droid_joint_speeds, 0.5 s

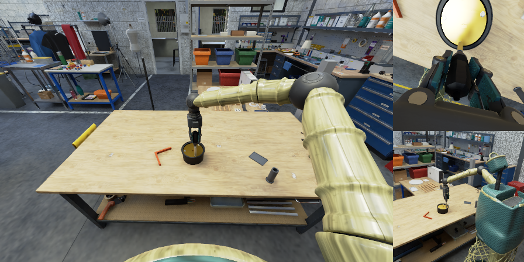R joints 109 17 60 85 118 74 48, 784 28 237, -14 -2 -99, 16 -99 0, 34. Torso joints 694. Base. Camera 136 2 796, 79 2 -61, 3 -100 0

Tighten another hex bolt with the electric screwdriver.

[-0.01, 0.00, 0.00, -0.01, 0.00, -0.01, 0.00, 0.87, 0.000, 0.000, 0.000, 0.000]
